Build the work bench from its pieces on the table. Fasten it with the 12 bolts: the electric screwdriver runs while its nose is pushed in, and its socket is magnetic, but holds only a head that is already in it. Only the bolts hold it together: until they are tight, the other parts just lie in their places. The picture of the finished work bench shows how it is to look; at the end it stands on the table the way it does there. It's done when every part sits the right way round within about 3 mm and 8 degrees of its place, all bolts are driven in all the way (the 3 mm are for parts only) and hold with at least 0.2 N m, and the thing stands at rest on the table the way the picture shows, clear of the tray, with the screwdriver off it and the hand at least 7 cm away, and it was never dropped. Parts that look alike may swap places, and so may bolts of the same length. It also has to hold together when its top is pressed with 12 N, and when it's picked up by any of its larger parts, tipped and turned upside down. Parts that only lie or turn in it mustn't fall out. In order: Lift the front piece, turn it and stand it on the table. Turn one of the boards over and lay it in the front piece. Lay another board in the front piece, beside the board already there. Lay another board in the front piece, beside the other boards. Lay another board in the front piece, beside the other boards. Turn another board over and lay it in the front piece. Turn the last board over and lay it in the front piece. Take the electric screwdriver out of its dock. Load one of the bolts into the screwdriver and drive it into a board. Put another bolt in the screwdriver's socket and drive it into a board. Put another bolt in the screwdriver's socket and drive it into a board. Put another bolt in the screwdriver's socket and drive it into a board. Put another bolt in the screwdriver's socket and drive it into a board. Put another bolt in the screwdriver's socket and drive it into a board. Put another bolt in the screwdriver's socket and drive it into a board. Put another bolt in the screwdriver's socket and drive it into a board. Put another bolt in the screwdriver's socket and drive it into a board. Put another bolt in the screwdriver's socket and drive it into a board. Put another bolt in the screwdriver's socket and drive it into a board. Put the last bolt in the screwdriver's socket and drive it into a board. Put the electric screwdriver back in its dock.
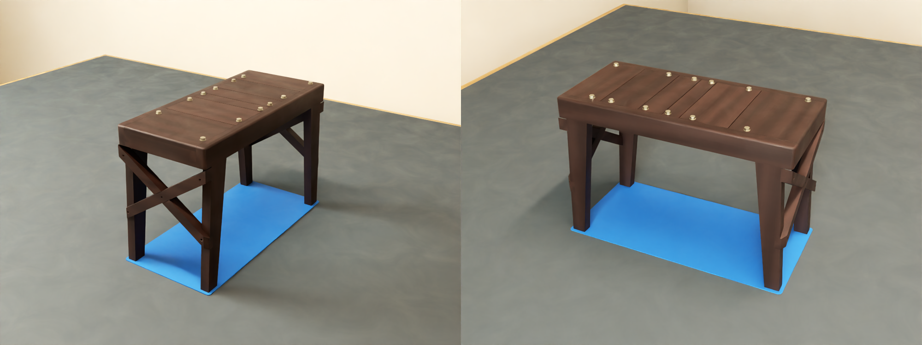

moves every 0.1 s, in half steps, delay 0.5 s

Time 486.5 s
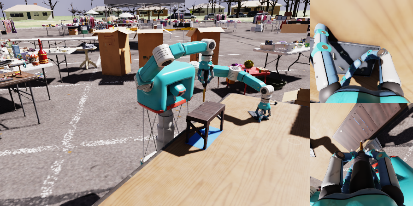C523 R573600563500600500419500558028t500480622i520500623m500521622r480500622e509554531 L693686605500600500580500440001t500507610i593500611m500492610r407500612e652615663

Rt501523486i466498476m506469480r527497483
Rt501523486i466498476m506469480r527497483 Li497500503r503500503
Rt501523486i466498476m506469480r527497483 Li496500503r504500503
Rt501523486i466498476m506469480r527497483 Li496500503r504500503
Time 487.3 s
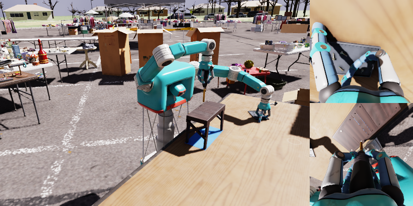C523 R573600563500600500419500558028t500480622i520500623m500521622r480500622e509554531 L693686605500600500580500440000t500505609i591500613m500494609r409500613e652615663

Rt501523486i466498476m506469480r527497483 L497478500t500497498i496500502m500505497r504500503
Rt501523486i466498476m506469480r527497483 L497480500t500496498i496500503m500506496r504500503
Rt501523486i466498476m506469480r527497483 L499484502t500496497i497500502m500507495
Rt501523486i466498476m506469480r527497483 L499488502t500495497i496500502m500508495r503500501
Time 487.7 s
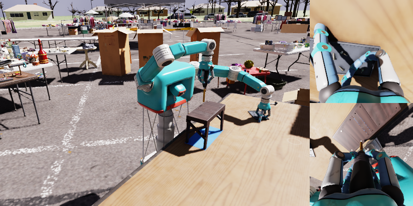C523 R573600562500600500419500559028t500480622i520500623m500521622r480500622e509554531 L693686605500600500580500440000t500505610i588500615m500494610r411500614e653615663

Rt501523486i466498476m506469480r527497483 Lt500495496i495500503m500509493r502500501
Rt501523486i466498476m506469480r527497484 L499496502t500494496i495500503r503500502
Rt501523486i466498476m506469480r527497484 Li495500503r505500503
Rt501523486i466498476m506469480r527497483 Lr504500502
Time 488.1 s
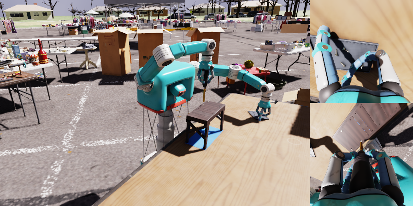C523 R573600562500600500419500558028t500480622i520500623m500521622r480500622e509554531 L693682605500600500580500440000t500505610i584500617m500494610r415500618e653613664

Rt501523486i466498476m506469480r527497483 Lt500496496m500508494r502500501
Rt501523486i466498476m506469480r527497483 Lt500497497m500507495r501500500
Rt501523486i466498476m506469480r527497483 Lt500497498i499500500m500506496r502500501
Rt501523486i466498476m506469480r527497483 Lm500505497
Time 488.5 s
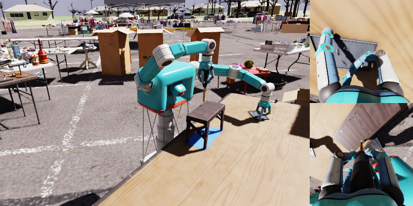C523 R573600562500600500419500558028t500480622i520500623m500521622r480500622e509554531 L693682605500600500580500440000t500504610i579500621m500494610r419500619e653612664

Rt501523486i466498476m506469480r527497484 Lt500498498i501500499m500504497r501500500
Rt501523486i466498476m506469480r527497484 Li503500499r499500499
Rt501523486i466498476m506469480r527497483 Lt500498498i504500498r497500498
Rt501523486i466498476m506469480r527497483 Lt500498499i504500498m500503498r496500498
Rt501523486i466498476m506469480r527497483 L499492502i503500498r496500498
Rt501523486i466498476m506469480r527497484 L499488502i503500498r496500498
Rt501523486i466498476m506469480r527497484 L492478501i503500498
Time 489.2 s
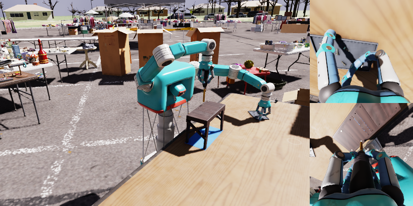C523 R573600562500600500419500558028t500480622i520500623m500521622r480500622e509554531 L693682605500600500580500440000t500505610i577500621m500494610r423500621e653612664

Rt501523486i466498476m506469480r527497484 L483470500499500502500
Rt501523486i466498476m506469480r527497484 L472458497497502500500i502500499r498500499
Rt501523486i466498476m506469480r527497484 L459450495496502502500
Rt501523486i466498476m506469480r527497484 L445446494496504505500
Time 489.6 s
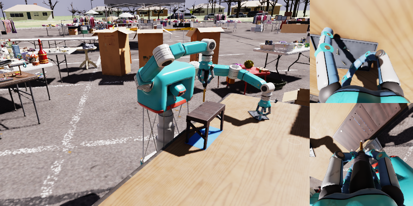C523 R573600562500600500419500558028t500480622i520500623m500521622r480500622e509554531 L693681605500600500580500440000t500505610i581500619m500494611r419500619e653612664

Rt501523486i466498476m506469480r527497484 L435444495495504506500
Rt501523486i466498476m506469480r527497484 L430444494493504507500
Rt501523486i466498476m506469480r527497484 L429442493490504510500
Rt501523486i466498476m506469480r527497484 L429442493487506515500
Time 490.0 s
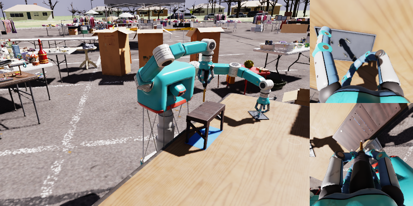C523 R573600562500600500419500558028t500480622i520500623m500521622r480500622e509554531 L687673604499600499579500439000t500505610i584500617m500494611r416500618e654607669

Rt501523486i466498476m506469480r527498484 L428444494484506518500i501500500
Rt501523486i466498476m506469480r527498484 L428446494481504519500
Rt501523486i466498476m506469480r527498484 L429446493479504522500t500499499
R503492502502500497500t501523486i466498476m506469480r527498484 L430444494474504526500
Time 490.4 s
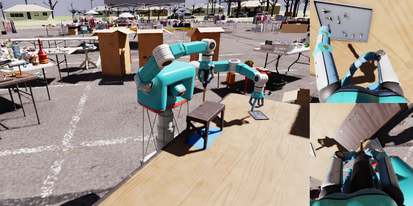C523 R573600563500600500419500558028t500480622i520500623m500521622r480500622e509554531 L673661602494600493577500437000t500505610i584500617m500494611r416500618e654601675

R509488504506500492500t501523486i466498476m506469480r527498484 L430444494472504529500
R520480507512500487500t501523486i466498476m506469480r527498483 L430446494466506532500i500500499
R532470511520500480500t501523486i466498476m506469480r527498484 L430448494463506535500
R547462514528500471500t501523486i466498476m506469480r527498484 L432450495463504537500t500498499i500500499
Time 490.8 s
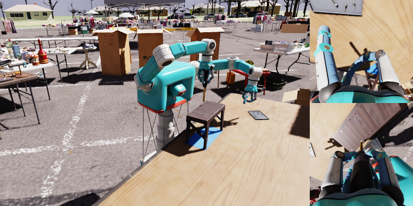C523 R573600562500600500419500558028t500480622i520500623m500521622r480500622e509554531 L657650600480596480575502434000t500505610i585500617m500494611r416500618e654598682

R557456517534500463500t501523486i466498476m506469480r527498484 L435450495462504539500
R562454520537500460500t501523486i466498476m506469480r527498484 L444454496463502535500
R562458523535500461500t501523486i466498476m506469480r527498484 L455464497469502529500i500500501
R558470525531500468500t501523486i466498476m506469480r527498484 L468474499478502521500
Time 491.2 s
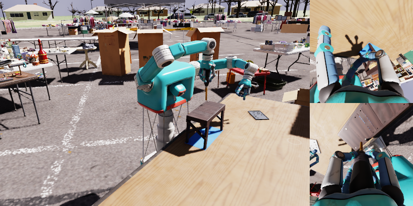C523 R578597564509599509419502559028t500480622i520500623m500521622r480500622e508556529 L641638598459581459572502430000t500505610i584500617m500494610r416500617e653599692

R554486524524500473500t501523486i466498476m506469480r527498484 L478482499485500514500
R546504526516500482500t501523486i466498476m506469480r527498484 L488488499491500509500
R538516530509500491500t501523487i466498477m506469481r527498484e522510506
R530522530504500495500t501523487i466498477m506469481r527498484 L499496502
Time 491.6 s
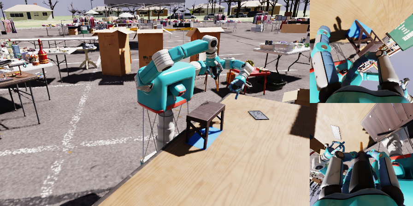C523 R592588569535587534421509560028t500480622i520500623m500521622r480500622e508561525 L629629596440555442570501429000t500505610i585500616m500494611r416500617e652604699

R521520525t501523486i466498476m506469480r527498484 Li501500499m500504497
R513516517t501524486i466498476m506469480r527498484
R507508510t501524486i466498477m506469480r527498484
R504502508t501523487i466498477m506469480r527498484 Li499500500
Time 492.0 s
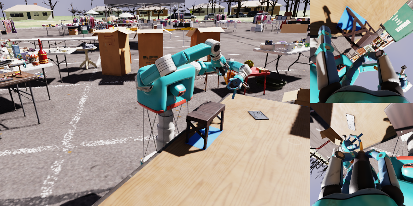C523 R603589575546576545422511561028t500480622i520500623m500521622r480500622e513566524 L626626595437546438570500429000t500504610i585500617m500494611r416500617e651606701

Rt501523487i466498477m506469480r527498484 Li499500500
Rt501523486i466498476m506469480r527498484
Rt501524486i466498476m506469480r527498484
R497494500t501524486i466498477m506469480r527498484
